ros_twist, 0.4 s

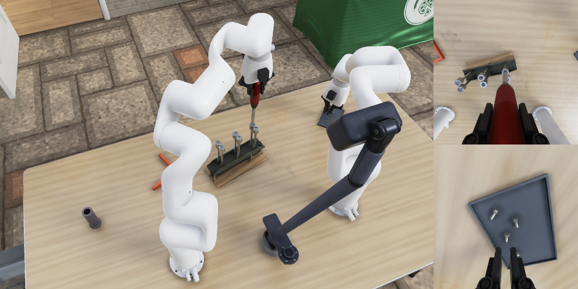R 490 -522 53, -8 19 -98, -92 -39 -1, 11. L 419 -82 402, -1 0 -100, 0 -100 0, 34. Camera -383 346 1256, 57 -19 -80, -35 -94 -2

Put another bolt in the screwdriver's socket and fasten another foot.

right_twist: {linear: {x: -0.006, y: 0.002, z: -0.038}, angular: {x: -0.19, y: -0.10, z: 0.23}}
right_gripper: {position: 0.011}
left_twist: {linear: {x: 0.000, y: -0.001, z: -0.013}, angular: {x: 0.00, y: 0.00, z: 0.00}}
left_gripper: {position: 0.000}
